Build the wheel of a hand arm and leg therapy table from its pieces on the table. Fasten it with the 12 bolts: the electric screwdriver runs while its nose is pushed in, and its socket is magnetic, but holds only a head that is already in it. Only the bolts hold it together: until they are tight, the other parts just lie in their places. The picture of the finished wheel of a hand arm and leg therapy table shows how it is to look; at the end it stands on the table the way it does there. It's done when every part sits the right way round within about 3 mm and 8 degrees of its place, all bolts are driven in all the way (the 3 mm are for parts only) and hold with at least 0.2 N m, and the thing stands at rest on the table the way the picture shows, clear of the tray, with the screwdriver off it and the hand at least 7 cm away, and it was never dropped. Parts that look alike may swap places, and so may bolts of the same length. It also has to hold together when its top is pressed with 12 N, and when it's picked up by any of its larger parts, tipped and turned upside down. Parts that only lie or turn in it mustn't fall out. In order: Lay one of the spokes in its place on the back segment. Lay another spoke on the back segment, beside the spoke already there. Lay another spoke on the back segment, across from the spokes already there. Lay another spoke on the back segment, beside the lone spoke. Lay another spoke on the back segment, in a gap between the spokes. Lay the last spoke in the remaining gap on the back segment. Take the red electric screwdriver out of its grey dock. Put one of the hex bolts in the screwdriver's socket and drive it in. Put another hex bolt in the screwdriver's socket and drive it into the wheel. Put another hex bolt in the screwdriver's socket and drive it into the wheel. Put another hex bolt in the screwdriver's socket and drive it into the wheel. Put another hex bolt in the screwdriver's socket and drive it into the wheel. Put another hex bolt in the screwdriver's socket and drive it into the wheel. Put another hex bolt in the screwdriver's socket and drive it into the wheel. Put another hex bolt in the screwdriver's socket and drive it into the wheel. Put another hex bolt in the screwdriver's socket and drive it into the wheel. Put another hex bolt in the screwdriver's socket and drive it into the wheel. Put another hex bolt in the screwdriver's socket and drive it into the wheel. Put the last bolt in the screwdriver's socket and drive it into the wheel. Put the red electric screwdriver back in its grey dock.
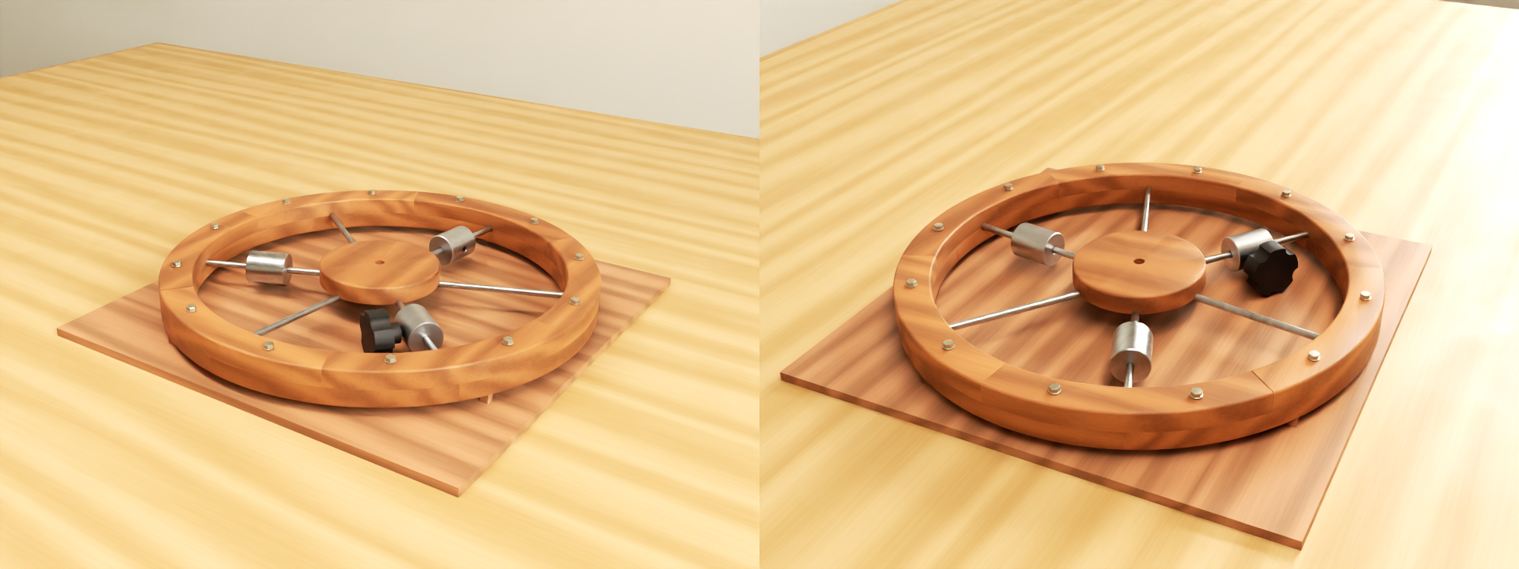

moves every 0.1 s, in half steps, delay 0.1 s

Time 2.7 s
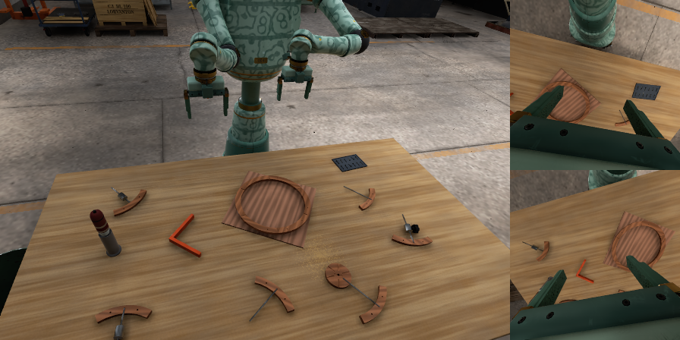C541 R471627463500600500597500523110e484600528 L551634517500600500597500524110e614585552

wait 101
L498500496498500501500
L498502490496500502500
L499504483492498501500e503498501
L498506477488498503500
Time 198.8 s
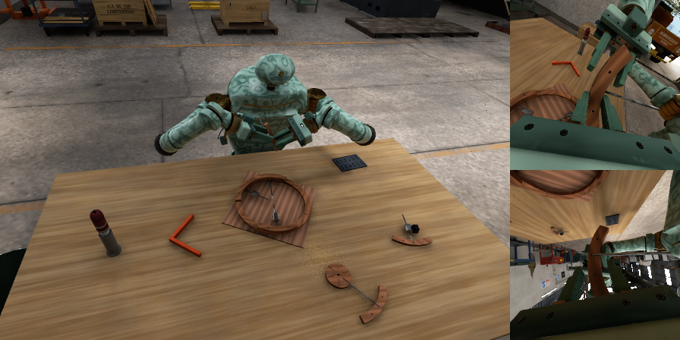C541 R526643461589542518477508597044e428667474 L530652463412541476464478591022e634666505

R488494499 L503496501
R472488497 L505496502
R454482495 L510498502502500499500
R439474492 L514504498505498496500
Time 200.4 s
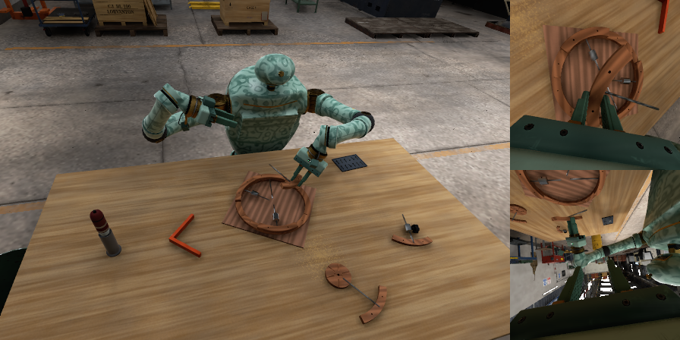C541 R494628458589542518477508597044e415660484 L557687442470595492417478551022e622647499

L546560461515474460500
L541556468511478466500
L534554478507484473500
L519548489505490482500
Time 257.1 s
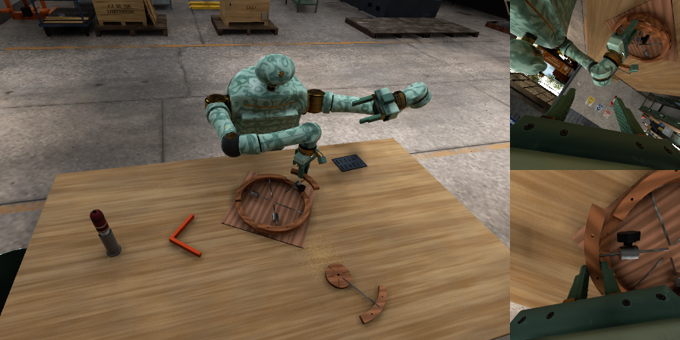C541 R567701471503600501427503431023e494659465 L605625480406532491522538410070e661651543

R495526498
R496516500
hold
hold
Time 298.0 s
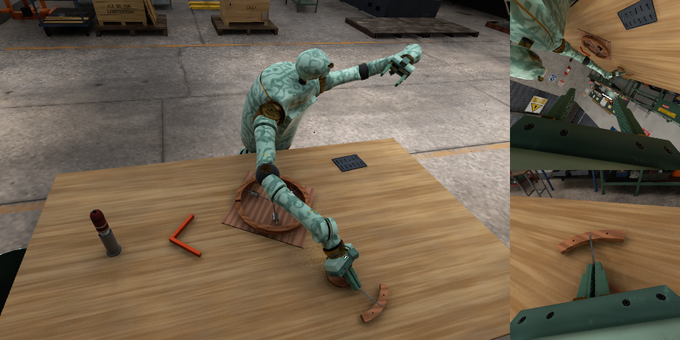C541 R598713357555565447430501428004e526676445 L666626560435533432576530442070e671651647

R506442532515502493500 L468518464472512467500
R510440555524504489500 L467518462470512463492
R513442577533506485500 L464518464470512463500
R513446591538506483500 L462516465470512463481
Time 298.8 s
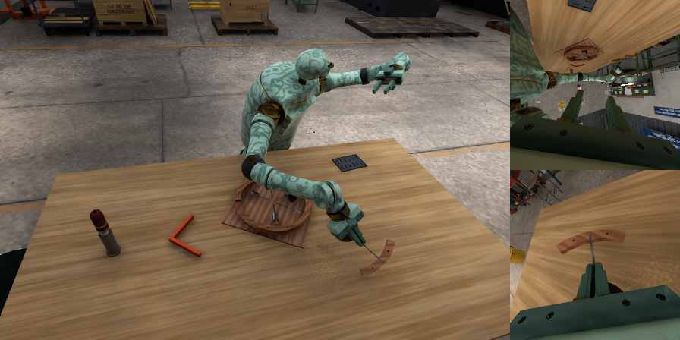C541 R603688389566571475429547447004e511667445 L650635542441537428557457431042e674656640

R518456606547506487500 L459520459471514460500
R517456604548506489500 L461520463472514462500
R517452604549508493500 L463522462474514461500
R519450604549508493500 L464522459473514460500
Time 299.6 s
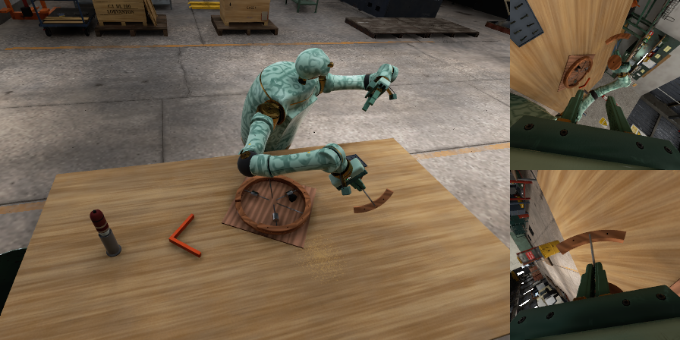C541 R610670430572568514431573498004e509664446 L635644524448540425505414450042e676658628

R514444608550506504500 L468514464479514463500
R512442609549504506500 L473514469481512469500
R511442607549504506500 L478510477486508478500
R511442602548504509500e528492494 L485506487492504486500
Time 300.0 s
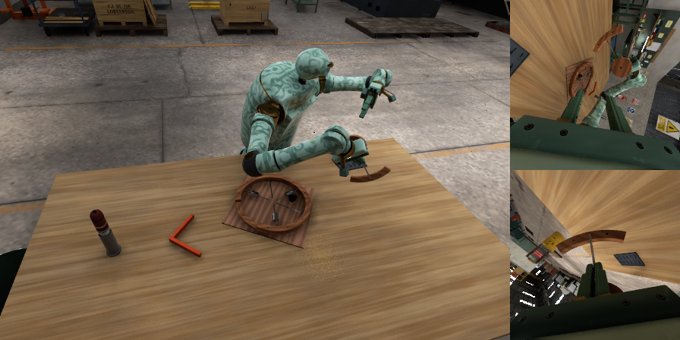C541 R613657456570561537429563530004e515663444 L628647516451542424476409466042e676658618

R510446605549502511500 Le499494498
R511448607548502513500
R511448607547500516500
R512452600545500517500
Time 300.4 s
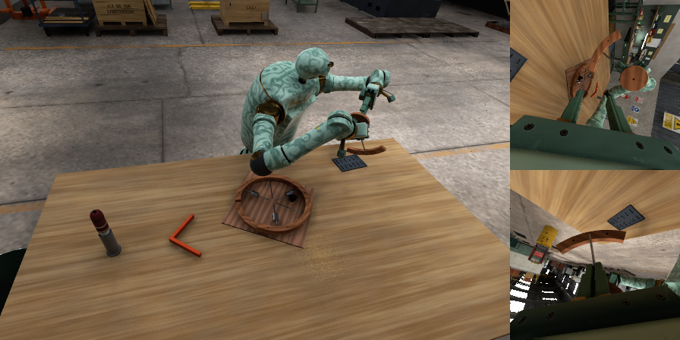C541 R615647476566554553425545548004e520661444 L627647515451542423473409467042e676657618

R511452592544500515500
R507454578536500512500
R502466558526500508500
R501480537518500505500
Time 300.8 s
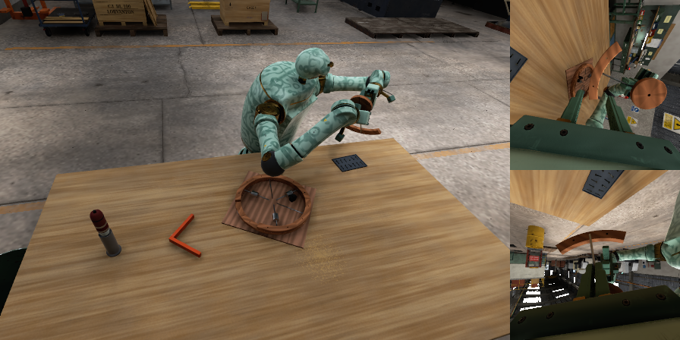C541 R617638494560544567421520558004e530661444 L627648515451542423474409467042e676657618

R501490517
R500496504
hold
hold
hold
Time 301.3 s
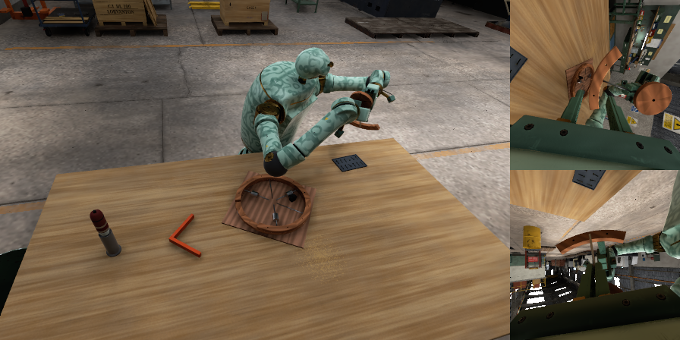C541 R617636497559541569421516559004e532661444 L627648515451542423474409467042e676657618

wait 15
B497496495
B491489484
B484480471
B477472460
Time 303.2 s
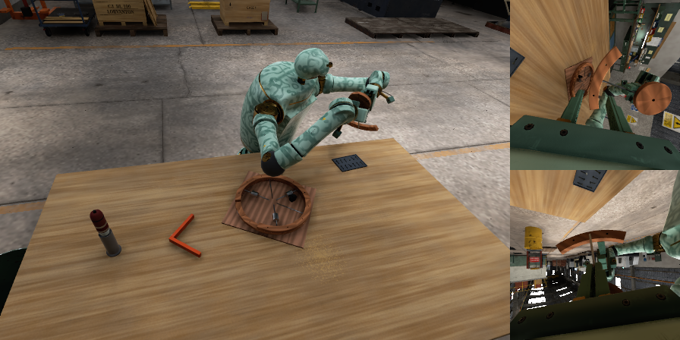C541 R614636495561542568422516560004e527661443 L624648513450542424473409468042e674657614

B472466451
B469463446
B468462444
B469463445
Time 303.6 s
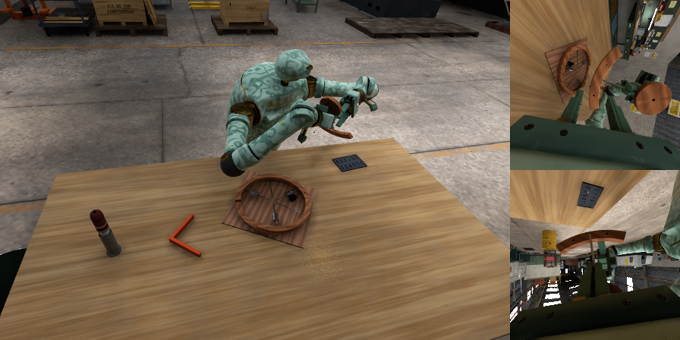C541 R575636478571541557433516572004e477661442 L588648495438542433468409472042e653657584

B471465450
B476471459
B483478469
B490488482
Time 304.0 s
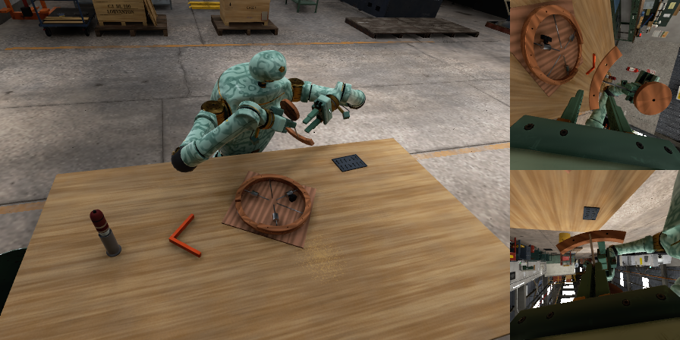C541 R541636470578541547443516581004e442661447 L556647484430542443464409477042e635657565

B496493491
B499488487
B498476475
B497465462
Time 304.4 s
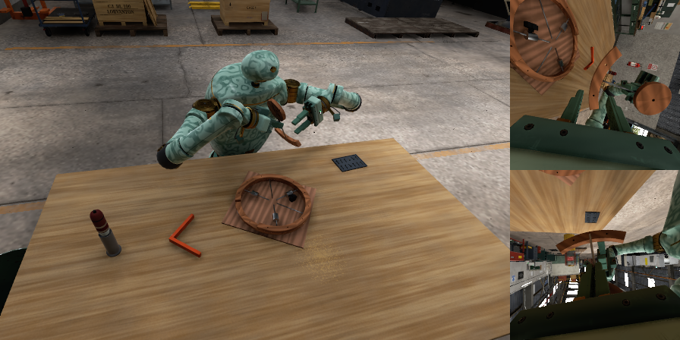C541 R534636468580542544446516583004e435661447 L550648482428542445464409479042e631657560

B496455451
B494450445
B493448443
B494449444
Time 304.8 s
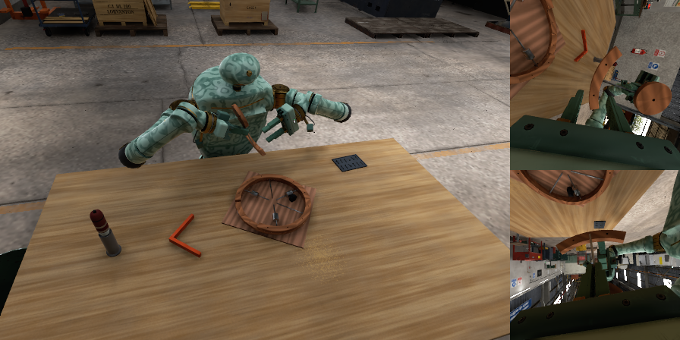C541 R499636454585541532458516590004e399661448 L517648465421542456461409483042e609657532

B495453448
B496461457
B497472470
B499485484
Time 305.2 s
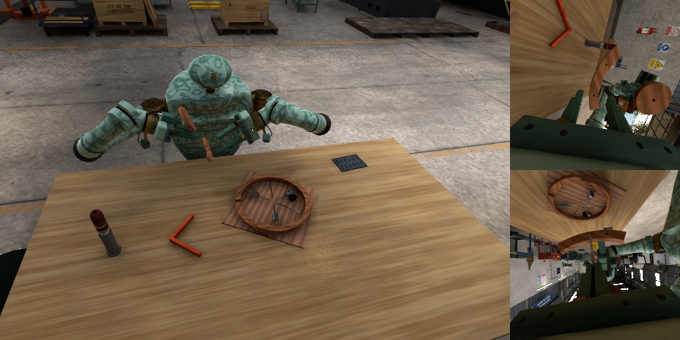C541 R457636445589541518474516595004e356661456 L476648453415542470459410490042e577657503

hold
hold
hold
hold
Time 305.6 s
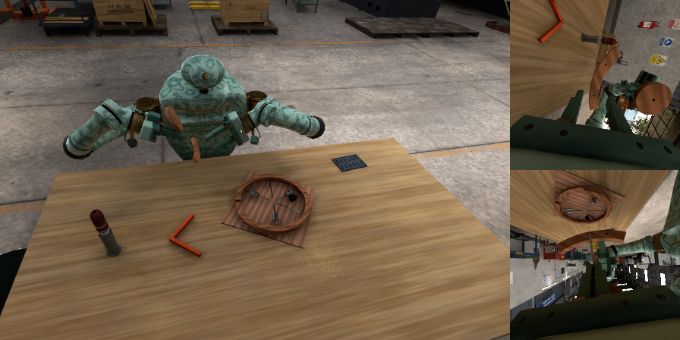C541 R453636444590541516475516596004e354661456 L473648452414542471459409491042e575657501

hold
hold
hold
hold
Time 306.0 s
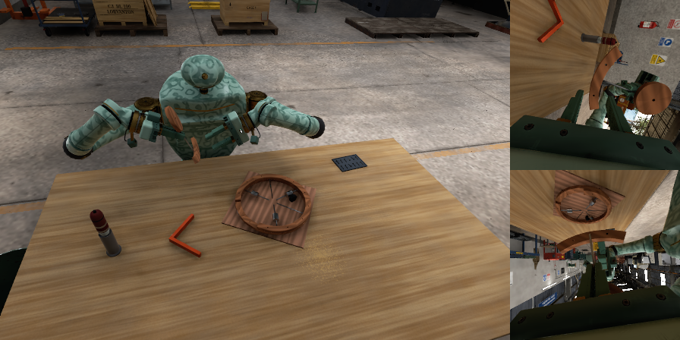C541 R453636444590541516475516596004e354661456 L472648452414542471459409491042e575657501

hold
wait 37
L496500500
L485506496503504501500
L472512491505506502500
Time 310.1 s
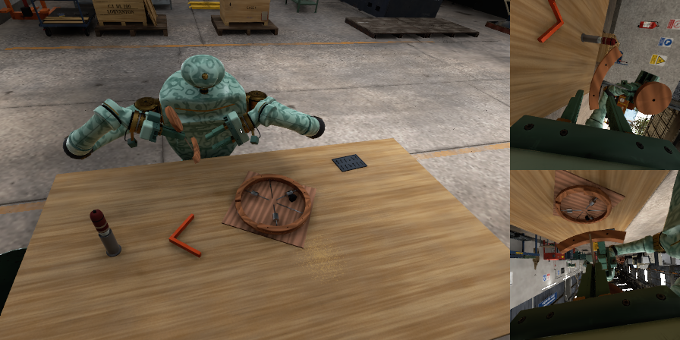C541 R453636444590541516475516596004e354661456 L472648452414542471459409491042e575657501

L461518487505506502500
L458518486503506503500
L467514491
L479510497
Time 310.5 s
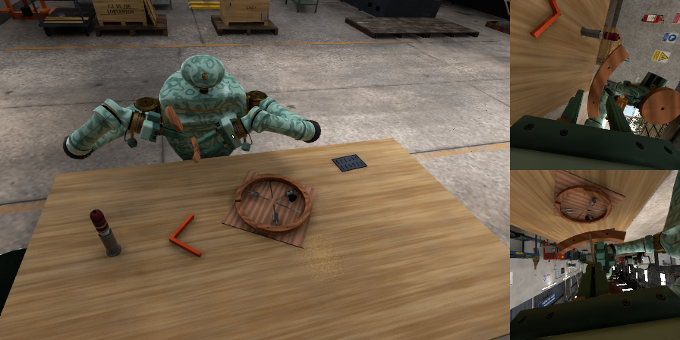C541 R453636444590541516475516596004e354661456 L464652449412541477460409490042e569660494

L489504501
L494502501
L496500502
hold
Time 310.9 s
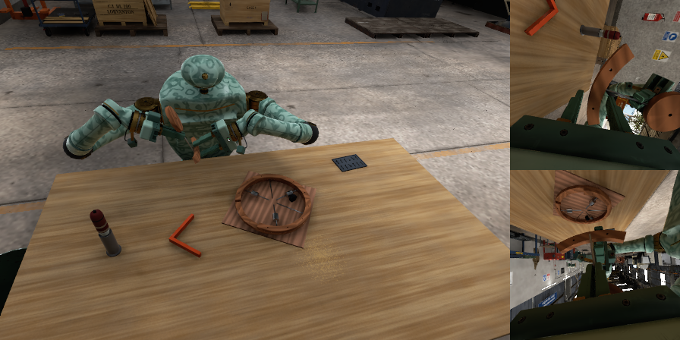C541 R453636444590541516475516596004e354661456 L461653449412541477460409490042e568660493

hold
L501498502500500500460
L501498502500500500460
L501498502500500500466
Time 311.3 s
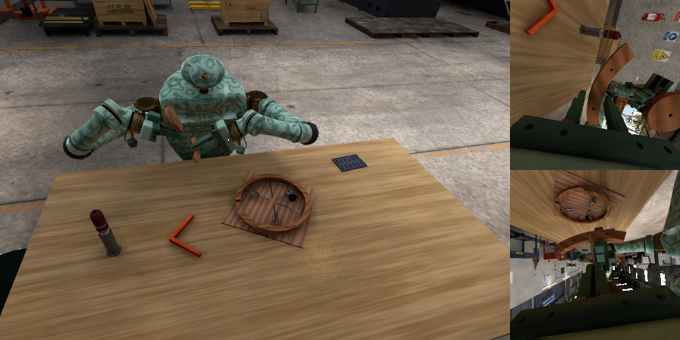C541 R453636444590541516475516596004e354661456 L461653449412541477460409490023e568660493

hold
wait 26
R499498503500500500524
hold
hold
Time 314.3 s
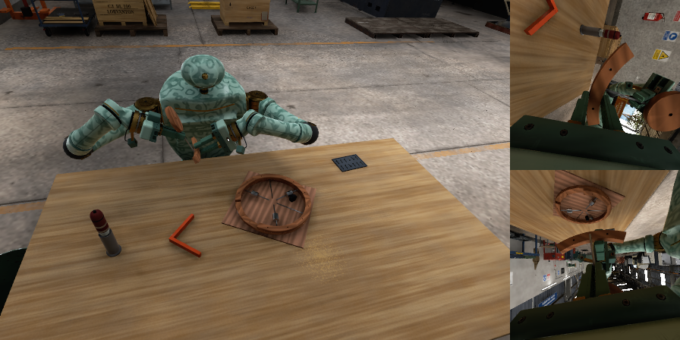C541 R453636444590541516475516596018e354661456 L461653449412541477460409490023e568660493

hold
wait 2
R497498499 L501498502
R486492498 L505496502
R471486498 L508494503
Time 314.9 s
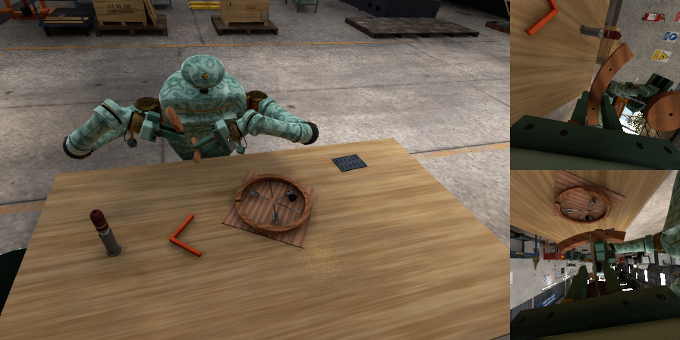C541 R453636444590541516475516596028e354661456 L462653449412541477460409489023e568660493

R453476497 L510496502497504497500
R438468495 L515502500490508492500
R427464494 L522514495479516483500
R421462496 L528526489468524473500
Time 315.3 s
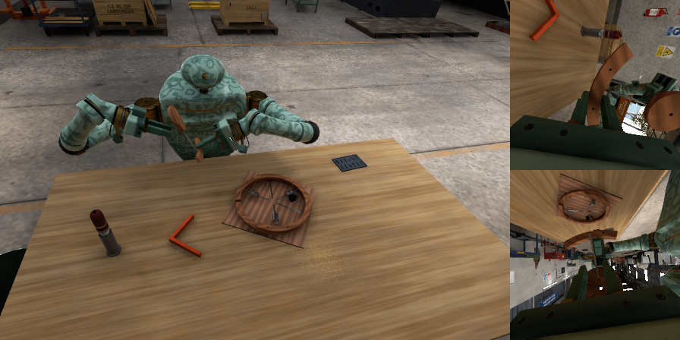C541 R439629442590541516475516596028e348658461 L466654448414546479453412500023e569659494

R425464499 L533534485460530465500
R431466503 L537538481454534462500
R446472503 L541540479452540458500
R464484503 L543542478455542459500
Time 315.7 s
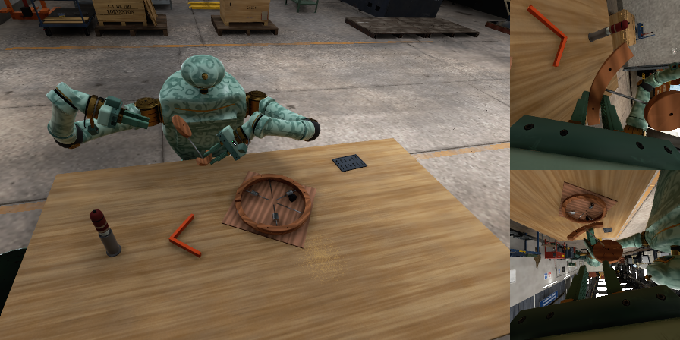C541 R426623442590541516476516596028e343656465 L472661445422560482438430536023e569656494

R481492502 L544542476458546460500
L547542477460550461500
L545542477463552462500
L542544476465554461500
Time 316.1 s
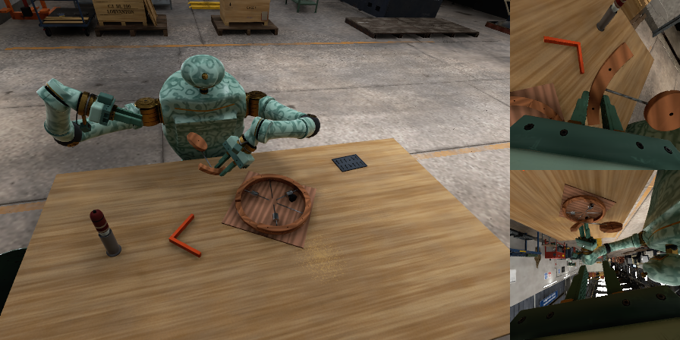C541 R422622442590541516475516596028e342655467 L484672439440579487446472579023e567650494

L540542477470558463500
L541542479473560464500
L543542478475562465500
L546540479480562465500
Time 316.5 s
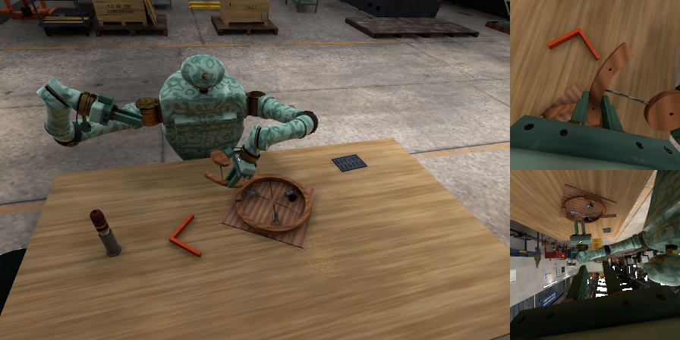C541 R422622442590541516475516596028e342655467 L493682434459591492483501599023e563645491

L546540479482564466500
L546540479485566467500
L546538479490568467500
L546536479494570468500
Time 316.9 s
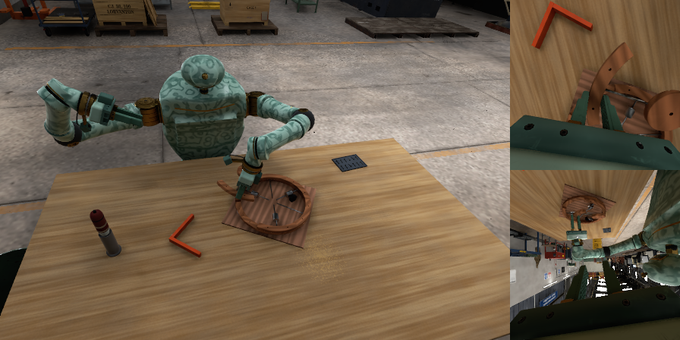C541 R422622442590541516475516596028e342655467 L502690429477597496528510595023e559643489

L542536481498564470500
L536540482497554475500
L523542483498542481500
L512542488499526487500
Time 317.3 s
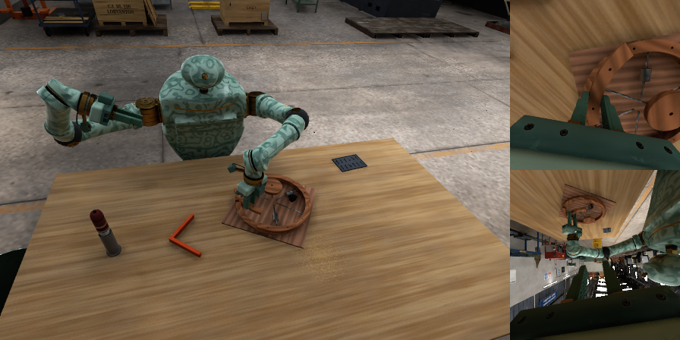C541 R422622442590541516475516596028e342655467 L511700425497600500571502571023e552641485

L501534493499512494500
R499498503 L495524498
L496514502
hold
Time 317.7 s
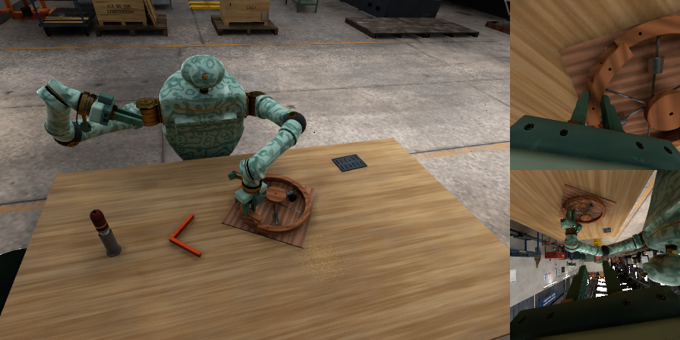C541 R422622442590541516475516596028e342655467 L511706423500600500574500567023e550644483

hold
hold
L498498501
hold
hold
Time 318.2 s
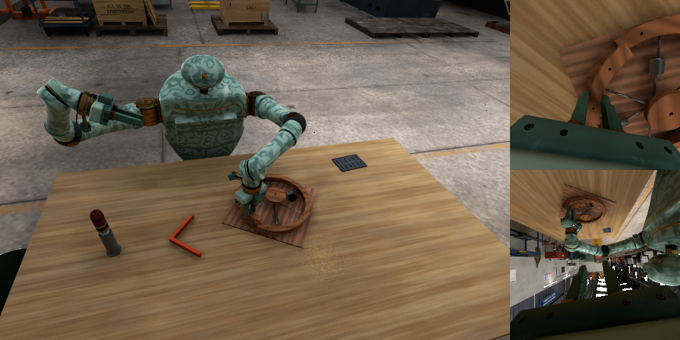C541 R422622442590541516475516596028e342655467 L511706423500600500574500567023e550644483

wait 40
L498498501500502500500
L492500497
L488500492501502497500
L483502488501504497500
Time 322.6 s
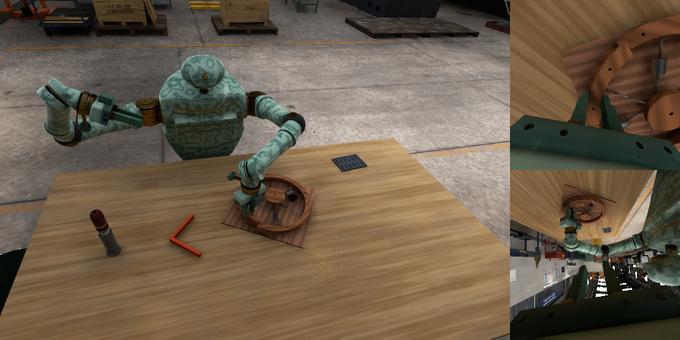C541 R422622442590541516475516596028e342655467 L509706422500600500575499566023e548644482

L484504490
L491510495
L498512501
L502512504
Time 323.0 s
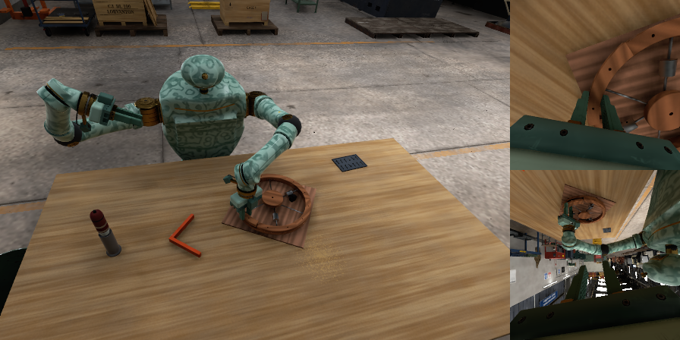C541 R422622442590541516475516596028e342655467 L507709421501600500576499565023e546645481

L504510505
L504508505
L504506505
L503504503
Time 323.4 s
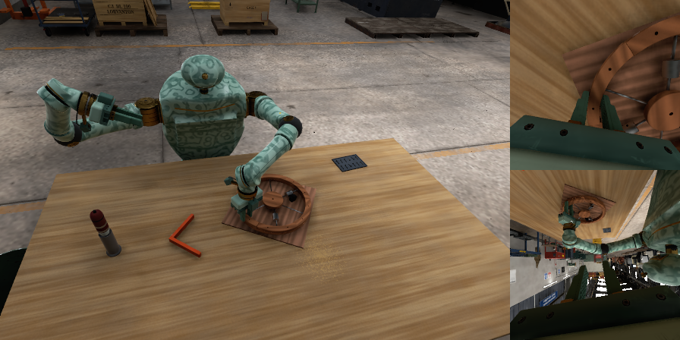C541 R422622442590541516475516596028e342655467 L508711421501600500576499565023e547646481

L501504502
hold
hold
hold
L500502500
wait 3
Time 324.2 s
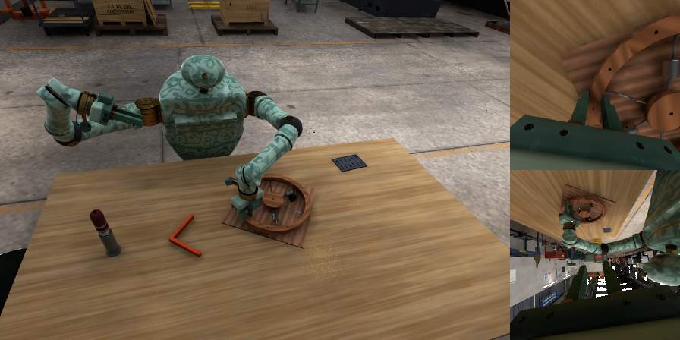C541 R422622442590541516475516596028e342655467 L508711422501600501576499565023e547647481

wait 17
L500502500
L501502502
hold
L501502502500500500515
L501502502500500500510
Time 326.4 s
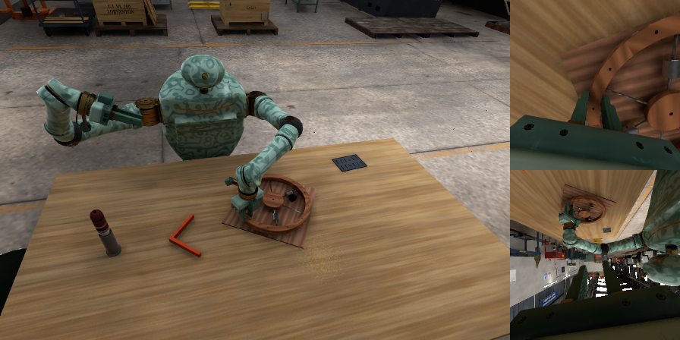C541 R422622442590541516475516596028e342655467 L508711422501600500576499565027e547647481

hold
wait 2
L500500500
L498502501
L498504501
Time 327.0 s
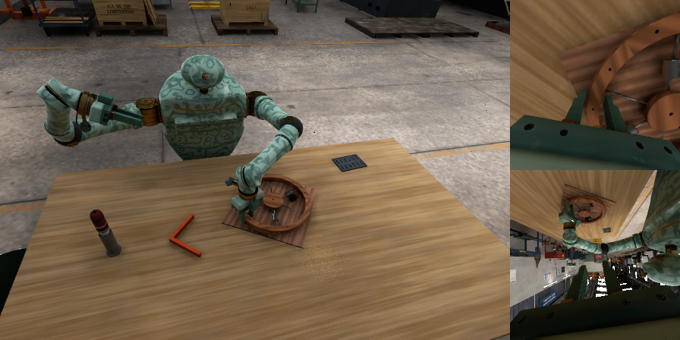C541 R422622442590541516475516596028e342655467 L509712422501600500576499565033e547647481

L498506501
hold
hold
L501498502500500500486
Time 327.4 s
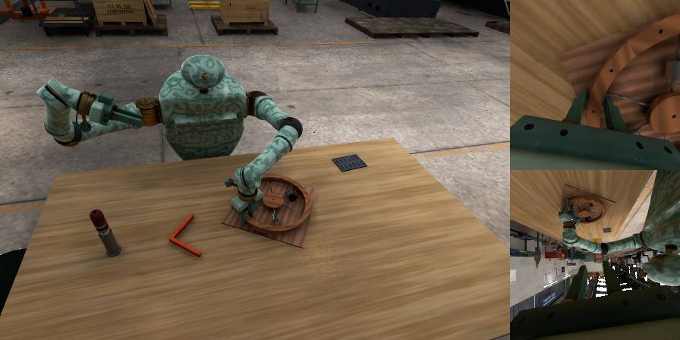C541 R422622442590541516475516596028e342655467 L508713422501600501576499565033e547648481

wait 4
L500500500500500500495
hold
hold
hold
